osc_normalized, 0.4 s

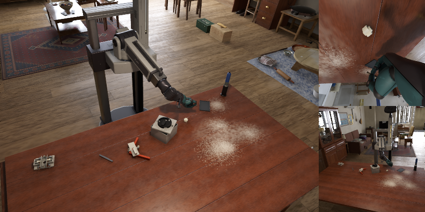R 580 292 873, 45 89 -5, -40 15 -90, 0, tips 19 41 103, 20 54 103, 6 32 75, -8 29 67, -17 31 60. Base. Camera 1515 -552 1919, -65 38 -66, 48 88 3

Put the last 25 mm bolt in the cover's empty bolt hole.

[0.006, -0.047, 0.049, 0.150, 0.214, -0.160, 1.00, 0.000, 0.000, 0.000, 0.000, 0.000, 0.000, 0.000, 0.000, 0.000, 0.000, 0.000, 0.000, 0.000, 0.000, 0.000, 0.000, 0.000, 0.000]
